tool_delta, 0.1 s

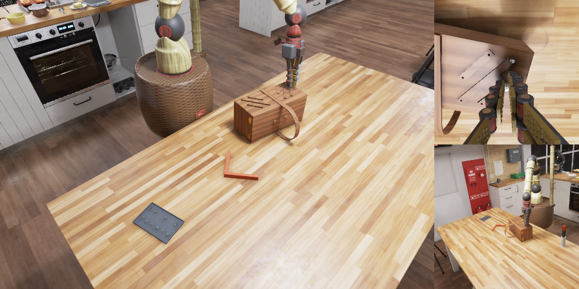R 311 643 1118, 6 100 -7, 71 1 71, 6. Base. Camera 1587, -2 67 74, 100 2 0

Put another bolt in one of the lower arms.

R500500503500500500494
